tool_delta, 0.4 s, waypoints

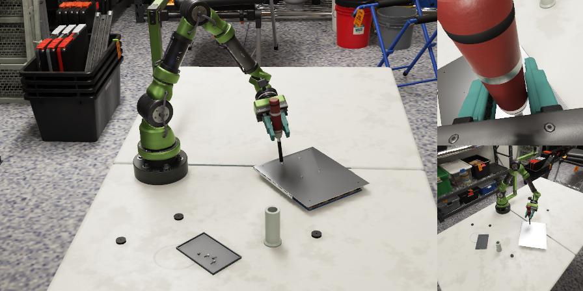R 144 871 1697, 21 46 -86, -98 12 -18, 34. Camera 1019, -2 47 88, 100 4 0

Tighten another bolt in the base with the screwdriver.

R498500501500500501466
